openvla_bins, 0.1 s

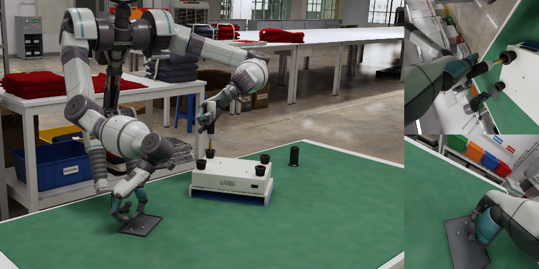R -232 276 1591, 1 98 20, -86 11 -50, 0, tips 24 45 133, 27 73 135, 9 55 93. L 19 -36 1912, -21 66 -73, 93 -10 -36, 0, tips 85 -118 97, 31 -51 99, 7 -52 90. Base. Camera 715, 3 -97 -26

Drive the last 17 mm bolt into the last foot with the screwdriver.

130 132 125 128 125 127 1 128 128 128 128 128 128 128 128 128 128 128 128 128 128 128 0 128 128 128 128 128 128 128 128 128 128 128 128
